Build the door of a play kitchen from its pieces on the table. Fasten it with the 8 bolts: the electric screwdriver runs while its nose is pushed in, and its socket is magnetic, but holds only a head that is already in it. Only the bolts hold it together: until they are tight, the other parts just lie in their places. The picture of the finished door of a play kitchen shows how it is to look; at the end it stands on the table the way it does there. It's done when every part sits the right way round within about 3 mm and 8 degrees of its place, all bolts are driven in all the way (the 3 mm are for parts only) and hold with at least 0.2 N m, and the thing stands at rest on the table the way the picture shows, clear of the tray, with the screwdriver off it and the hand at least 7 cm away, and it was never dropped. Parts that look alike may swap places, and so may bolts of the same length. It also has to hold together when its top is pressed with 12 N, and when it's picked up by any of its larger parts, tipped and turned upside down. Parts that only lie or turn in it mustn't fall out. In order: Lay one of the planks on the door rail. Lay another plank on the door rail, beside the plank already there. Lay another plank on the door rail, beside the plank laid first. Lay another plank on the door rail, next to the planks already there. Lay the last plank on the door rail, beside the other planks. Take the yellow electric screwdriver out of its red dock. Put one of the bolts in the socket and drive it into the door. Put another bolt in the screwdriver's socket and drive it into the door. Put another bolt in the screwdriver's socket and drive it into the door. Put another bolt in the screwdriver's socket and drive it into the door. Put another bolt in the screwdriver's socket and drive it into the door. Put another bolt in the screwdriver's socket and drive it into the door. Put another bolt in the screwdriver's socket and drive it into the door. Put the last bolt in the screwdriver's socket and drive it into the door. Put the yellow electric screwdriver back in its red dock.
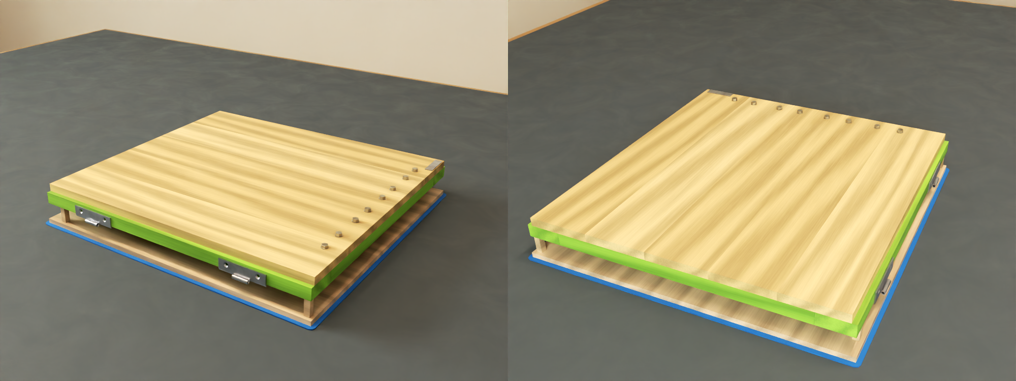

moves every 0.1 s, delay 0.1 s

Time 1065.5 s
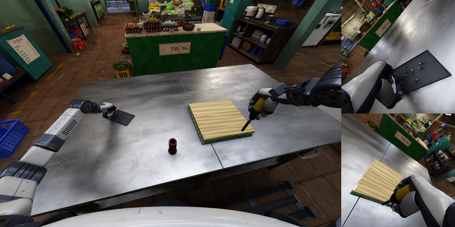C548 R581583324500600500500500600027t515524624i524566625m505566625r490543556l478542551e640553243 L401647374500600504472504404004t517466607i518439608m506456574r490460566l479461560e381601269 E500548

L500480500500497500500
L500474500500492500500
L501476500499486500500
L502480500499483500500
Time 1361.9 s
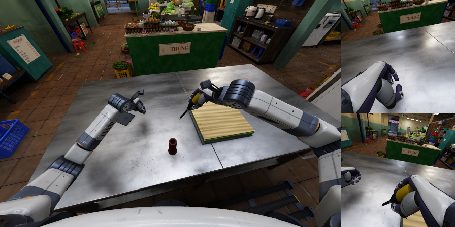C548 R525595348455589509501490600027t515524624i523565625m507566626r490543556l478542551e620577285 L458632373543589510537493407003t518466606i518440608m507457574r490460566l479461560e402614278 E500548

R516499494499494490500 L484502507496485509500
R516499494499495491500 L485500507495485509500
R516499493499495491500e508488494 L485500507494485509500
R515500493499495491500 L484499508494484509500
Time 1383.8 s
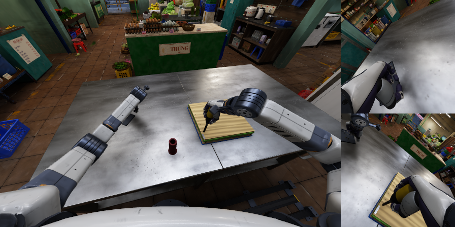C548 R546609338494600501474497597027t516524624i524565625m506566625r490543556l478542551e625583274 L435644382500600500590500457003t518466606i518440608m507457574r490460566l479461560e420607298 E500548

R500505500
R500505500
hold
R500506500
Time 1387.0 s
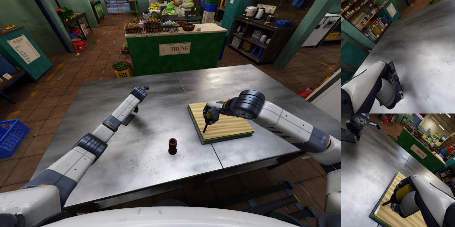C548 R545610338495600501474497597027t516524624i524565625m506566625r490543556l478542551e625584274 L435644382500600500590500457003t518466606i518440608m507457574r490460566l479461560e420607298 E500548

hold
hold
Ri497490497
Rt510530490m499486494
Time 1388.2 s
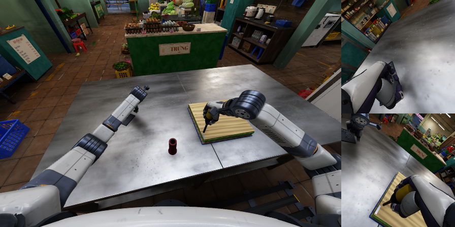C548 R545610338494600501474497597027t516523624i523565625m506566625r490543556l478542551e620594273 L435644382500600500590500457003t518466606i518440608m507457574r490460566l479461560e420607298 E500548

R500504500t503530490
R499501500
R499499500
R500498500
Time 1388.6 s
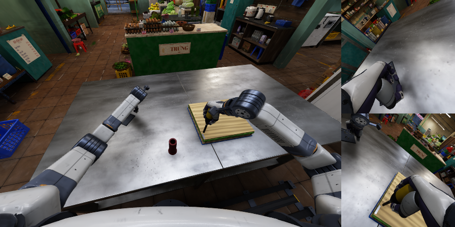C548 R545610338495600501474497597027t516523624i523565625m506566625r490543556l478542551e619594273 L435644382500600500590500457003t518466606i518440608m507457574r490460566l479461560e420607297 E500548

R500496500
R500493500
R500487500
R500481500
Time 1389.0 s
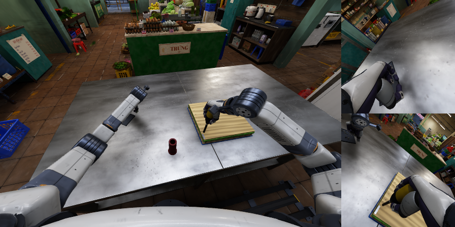C548 R545607338495600501474498597027t516524624i523565625m506566625r490543556l478542551e619593274 L435644382500600500590500457003t518466606i518440608m507457574r490460566l479461560e420607297 E500548

R499485499i499488497
hold
Rt502530490
hold
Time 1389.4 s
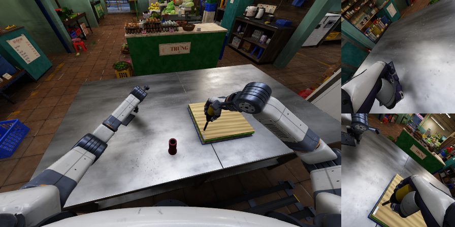C548 R545604338494600501474498597027t516524624i524565626m507566625r490543556l478542551e619592276 L435644382500600500590500457003t518466606i518440608m507457574r490460566l479461560e420607297 E500548

R500499500
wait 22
Rt501530490
hold
hold
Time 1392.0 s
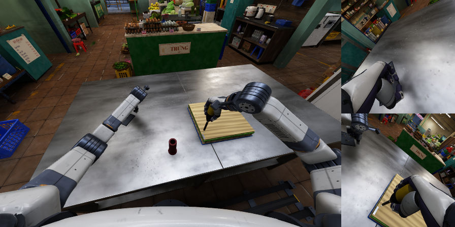C548 R545604338494600501474498597027t516524624i524565626m507566625r490543556l478542551e619592276 L435644382500600500590500457003t518466606i518440608m507457574r490460566l479461560e420607297 E500548

hold
hold
Rt503530490
hold
Ri498488496
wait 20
Rt503530490
hold
hold
hold
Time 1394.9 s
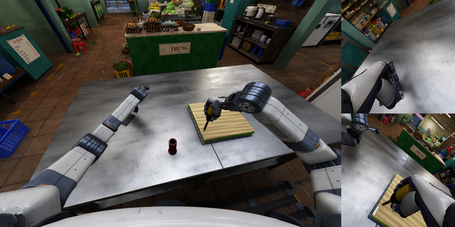C548 R545604338494600501474498597027t516524624i524565625m507567625r490543556l478542551e619592276 L435644382500600500590500457003t518466606i518440608m507457574r490460566l479461560e420607297 E500548

hold
hold
Rt504530490
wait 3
Rt502530489
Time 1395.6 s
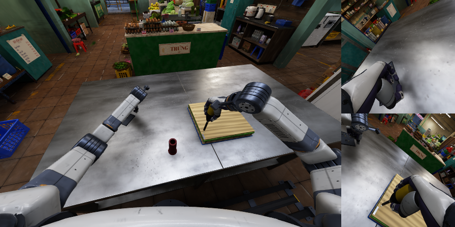C548 R545604338494600501474498597027t517524624i524565626m507566625r490543556l478542551e619592276 L435644382500600500590500457003t518466606i518440608m507457574r490460566l479461560e420607297 E500548

hold
hold
Rm499487495
hold
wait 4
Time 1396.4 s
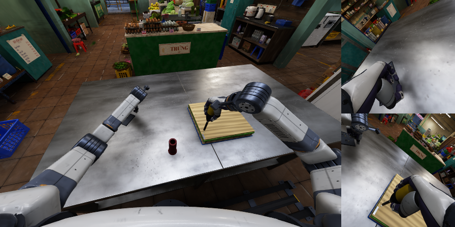C548 R545604338494600501474498597027t517524624i524565626m506566625r490543556l478542551e619592276 L435644382500600500590500457003t518466606i518440608m507457574r490460566l479461560e420607297 E500548

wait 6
Rt501529490
hold
hold
hold
hold
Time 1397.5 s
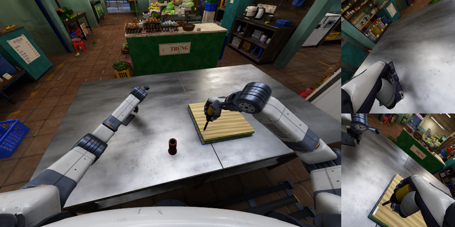C548 R545604338494600501474498597027t516524624i524565625m506567625r490543556l478542551e619592276 L435644382500600500590500457003t518466606i518440608m507457574r490460566l479461560e420607297 E500548

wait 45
L500503500
L500508500
L500510499
L500510499
L500509499
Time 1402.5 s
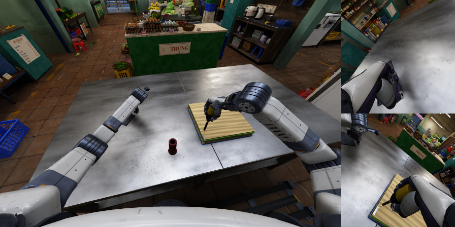C548 R545604338494600501474498597027t516524624i524565625m506567625r490543556l478542551e619592276 L435647382500600500590500457003t518466606i518440608m507457574r490460566l479461560e420608296 E500548

L500507499
L501504499
hold
hold
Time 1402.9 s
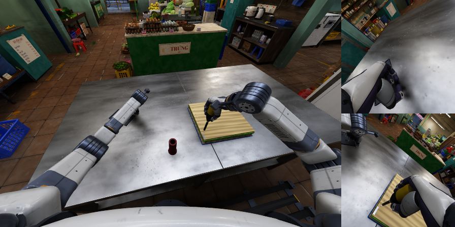C548 R545604338494600501474498597027t516524624i524565625m506567625r490543556l478542551e619592276 L435650382500600500591500458003t518466606i518440608m507457574r490460566l479461560e421609296 E500548

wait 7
L500501500
L500503500
L500503500
L500503500
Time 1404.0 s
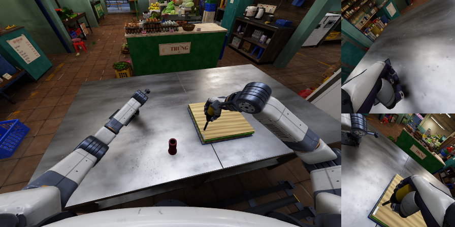C548 R545604338494600501474498597027t516524624i524565625m506567625r490543556l478542551e619592276 L435651382500600500590500457003t518466606i518440608m507457574r490460566l479461560e421609296 E500548

L500503501
L500504501
L500503500
L500500500
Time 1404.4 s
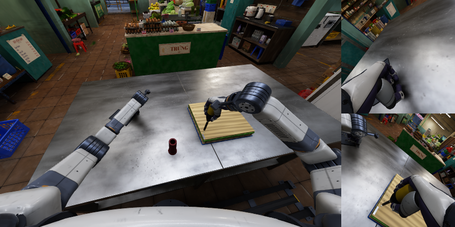C548 R545604338494600501474497597027t516524624i524565625m506567625r490543556l478542551e619592276 L435652382500600500591500458003t518466606i518440607m507457574r490460566l479461560e421609296 E500548

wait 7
Li500499501
hold
Ri497487496
hold
Ri498487496 Li499500501
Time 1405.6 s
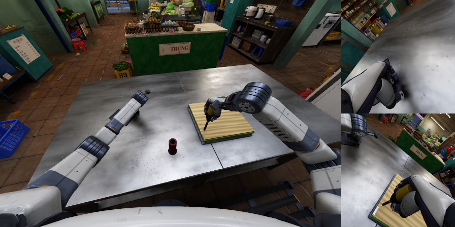C548 R545604338494600501474497597027t516524624i523565625m506566625r490543556l478542551e619592276 L435652382500600500590500457003t518466607i518440608m507457574r490460566l479461560e421609296 E500548

L499501498
L499501496499501500500
L498502494
L497502494500502500500
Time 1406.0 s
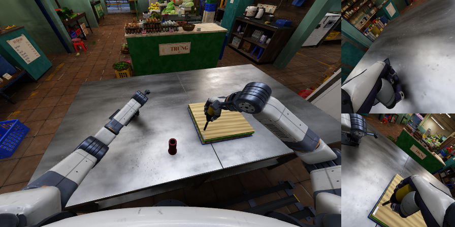C548 R545604338494600501474497597027t516524624i524565625m506566625r490543556l478542551e619592276 L435652381500600499590500457003t518466607i518440608m507457574r490460566l479461560e421609295 E500548

L497502493500503500500
L497501491499505500500i499499500
L497502489499506500500
L496503488500506500500t498500500
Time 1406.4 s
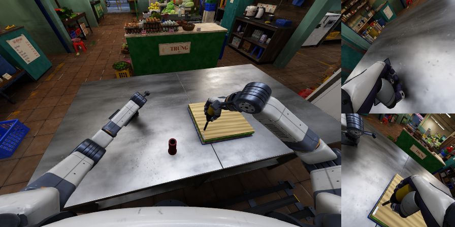C548 R545604338494600501474498597027t516524624i524565625m506566625r490543556l478542551e619592275 L434652379500600500587500450003t519466606i518440608m507457574r490460566l479461560e417611292 E500548

L496503487500506500500
L496503487499506500500t497501500
L495504487499507500500t496502501
L494504486499507500500t496502501
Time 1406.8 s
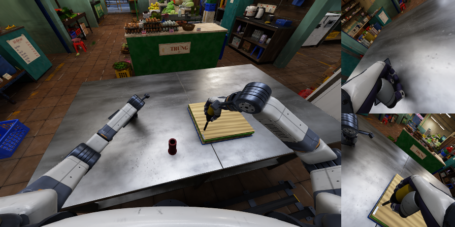C548 R545604338494600501474498597027t516524624i524565625m506566625r490543556l478542551e619592275 L434651375499600500581500442002t520465605i518440608m507457574r490460566l479461560e412612288 E500548

L493504486499507500500t495502502
L493504486499508500500t495503502
Rm500488495 L492504486500509500500
L492505485499509500500t495504502
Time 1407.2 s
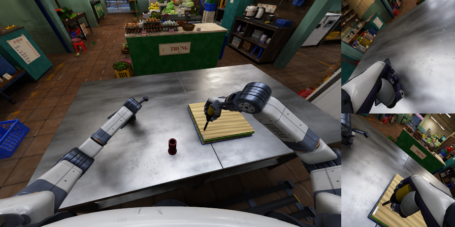C548 R545604338494600501474498597027t516524624i524565625m506567625r490543556l478542551e618592275 L432651371499600500574501432001t519464605i518440608m507457574r490460566l479461560e406613284 E500548

Rt501529490 L491505484499509500500
L490505484499509500500t494505503
L489505484499509500500
Rm500487495 L488506485499509500500t493505503
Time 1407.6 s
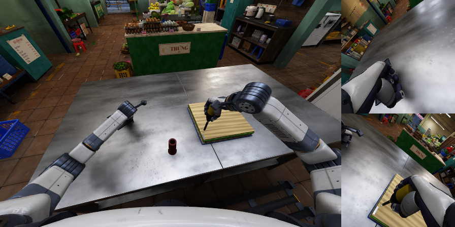C548 R545604338494600501474497597027t515524624i524565625m506567625r490543556l478542551e618592276 L431651367500600500565500424002t519465606i518440608m507457574r490460566l479461560e401613280 E500548

Rt502529490 L488506486499508500500
L487506486499508501500t495504501
L487505487500509500500t499498499i501503499r500500499l500500499
L486504488499509500500t503494497i501503499m500500497r500500497l500500498e479492485
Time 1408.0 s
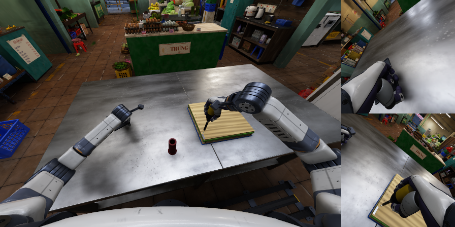C548 R545604338494600501474497597027t515524624i524565625m506567625r490543556l478542551e618592276 L429651363499600500555500416006t514470608i518441606m507457574r490460566l479461560e395612274 E500548

L486504488499509500500l500500497
Rt503529490 L486504489500509500500t502494497m500500497r500500497
L486504489500508500500i499502501m500500497r500500497l501500497
L485504489499508500500t501495498m500500497
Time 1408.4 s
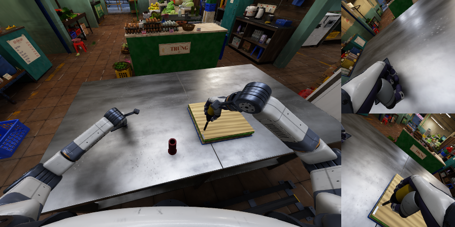C548 R545604338494600501474497597027t515524624i524565625m506567625r490543556l478542551e618592276 L425651359500600500541500409001t518466606i520444605m507457570r490460562l479461556e386609268 E500548

L484504489499508501500m500500497r500500497l501499498
L483503490499509501500t500497500m500500497l500499498
L483503490499509500500t500498500i500498502r500499498
L483503491500508500500t499499500i499498502m500499499
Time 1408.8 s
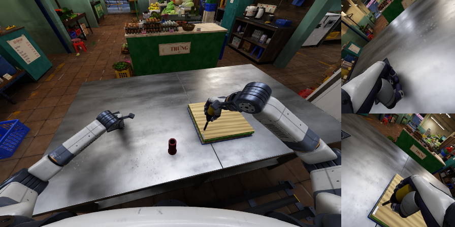C548 R545604338494600501474497597027t515524624i524565625m506567625r490543556l478542551e618592276 L421651355499600500528500404000t518464606i519446605m507456566r490459559l479460554e380605263 E500548

L484503492500508500500t499500500i499497503m500500502r500499501l500500501
L484503493499508500500m500500503r500500502l500500502
L485504493499508500500m500500503r500500503l500500503
L485504493500507500500i499498502m500500503r500500503
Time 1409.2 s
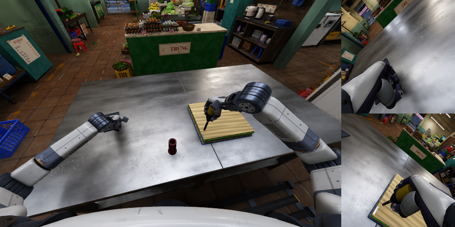C548 R545604338494600501474497597027t515524624i524565625m506567625r490543556l478542551e618592276 L418651353499600500518500402000t517464606i519445605m507456568r490459561l479460555e376601260 E500548

L485504493500507500500l500501502
L484503493499507500500m499500502r500501502
L485503494499506500500m499500502
L485503496499506500500t500501500i499496502l500500501
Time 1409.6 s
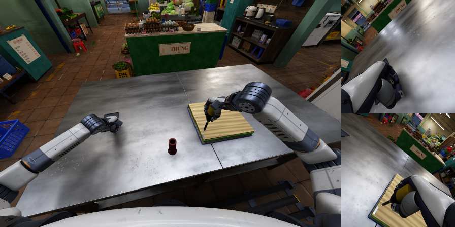C548 R545604338494600501474497597027t515524624i524565625m506567625r490543556l478542551e618592276 L414651351500600500505500400000t517464606i519445605m506457571r490460564l479461557e371596255 E500548

L486503496500506501500r500500501
L486503496500506501500m500500501
L487503496499505500500
L488502497499504500500t500501501i499496503m500500502r500500502l500500502
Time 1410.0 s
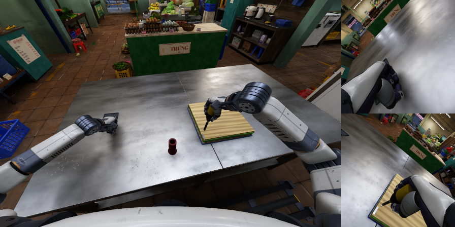C548 R545604338494600501474497597027t515524624i524565625m506567625r490543556l478542551e618592276 L411651349499600500496500400000t517465606i519443605m506457573r490460565l478461558e368592253 E500548

L492501497i499496504
L497499498500501500500i498495504
L500493499
L501486500
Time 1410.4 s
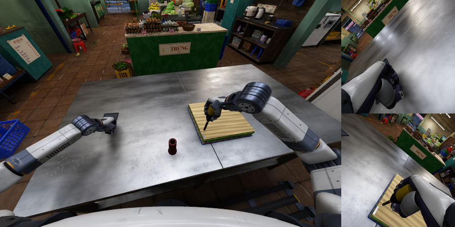C548 R545604338494600501474497597027t515524624i524565625m506567625r490543556l478542551e619592276 L411650348499600500494500400003t517466607i518439609m506457574r490460566l478461560e368590253 E500548

L497479504i499498501
L492476506i500501499
L481480511
L471485515i500502499
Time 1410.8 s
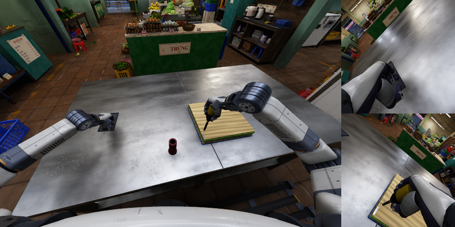C548 R545604338494600501474497597027t515524624i524565625m506567625r490543556l478542551e619592276 L408642350499600500494500400004t517466607i518438609m506457574r490460566l478461560e367588253 E500548

Rt503529490 L466489518i500501499
L466489519
L467488517
L467487516
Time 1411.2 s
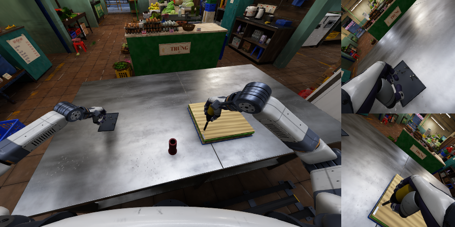C548 R545604338494600501474497597027t515524624i524565625m506567625r490543556l478542551e619592276 L393637358500600500494500400004t517466607i518439608m506457574r490460566l478461560e366584256 E500548

L470488514
L475490513
L485495508
L494498503
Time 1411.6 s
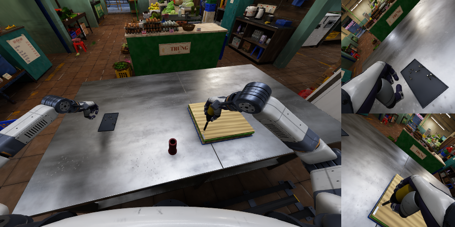C548 R545604338494600501474498597027t516524624i524565625m506567625r490543556l478542551e619592276 L383633364500600500494500400004t517466607i518439608m506457574r490460566l478461560e366583258 E500548

hold
hold
hold
hold
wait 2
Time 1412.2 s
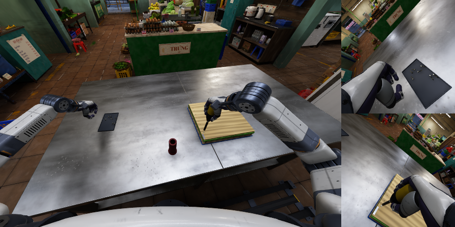C548 R545604338494600501474498597027t516524624i524565625m506567625r490543556l478542551e619592276 L383633364499600500494500400004t517466607i518439608m506457574r490460566l478461560e366583258 E500548

hold
hold
hold
hold
hold
hold
hold
hold
hold
hold
hold
hold
hold
hold
hold
hold
hold
hold
hold
hold
hold
hold
Rt503529490
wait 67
Rt502529490
hold
hold
hold
hold
hold
hold
hold
hold
hold
hold
hold
hold
hold
hold
hold
hold
hold
hold
hold
hold
hold
hold
Rm500488496
hold
hold
hold
hold
hold
hold
Rm500487495
hold
hold
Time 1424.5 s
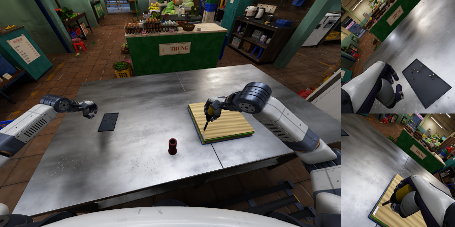C548 R545604338494600501474498597027t516524624i524565625m506567626r490543556l478542551e619592276 L383633364499600500494500400004t517466607i518439608m506457574r490460566l478461560e366583258 E500548

hold
hold
Rt503529490
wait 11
Rm499487495
hold
hold
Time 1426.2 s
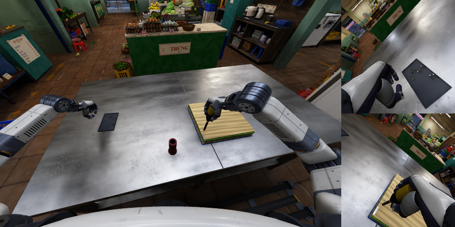C548 R545604338494600501474498597027t516524624i524565625m506567626r490543556l478542551e619592276 L383633364499600500494500400004t517466607i518439608m506457574r490460566l478461560e366583258 E500548

hold
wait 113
L501500502499504500500
L503500504499509500500
L506499506498514501500
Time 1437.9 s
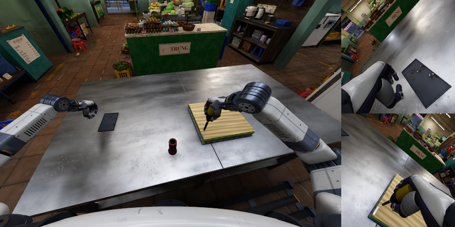C548 R545604338494600501474497597027t516524624i524565625m506567626r490543556l478542551e619592276 L383633364499600499490499401004t517466607i518439608m506457574r490460566l478461560e366583259 E500548

L507499507498516501500
L507500507498517501500
L508501507498518500500
L508502507498518501500
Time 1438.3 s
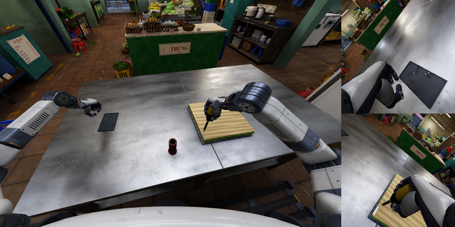C548 R545604338494600501474498597027t516524624i524565625m506567626r490543556l478542551e619592276 L386633367498600496464496407004t517466607i518439608m506457574r490460566l478461560e370585266 E500548

L508502508498518501500
L508505507498518501500
L508508507498517501500
L507516505498513501500
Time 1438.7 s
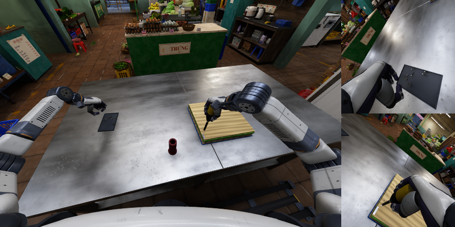C548 R545604338494600501474498597027t516524624i524565625m506567626r490543556l478542551e619592276 L389635370495600494441493419004t517466607i518439608m506457574r490460566l478461560e375587274 E500548

L505522503499508501500
L501525500499504501500
L499523499e504505502
L499514499
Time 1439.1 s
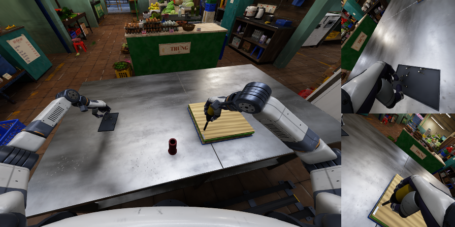C548 R545604338494600501474497597027t516524624i524565625m506567626r490543556l478542551e619592276 L390644371494600493435491424004t517466607i518439608m506457574r490460566l478461560e378590277 E500548

L500505500
hold
hold
hold
hold
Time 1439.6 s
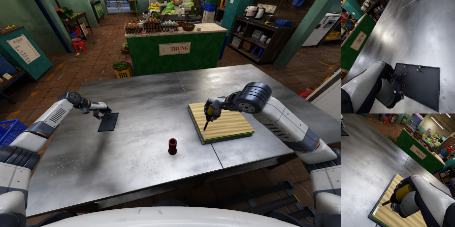C548 R545604338494600501474498597027t516524624i524565625m506567626r490543556l478542551e619592276 L390646371494600493435491424003t517466607i518439608m506457574r490460566l478461560e378590277 E500548

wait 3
L500501500
L500502500
L500503500501500499500
L500503500
L500503500
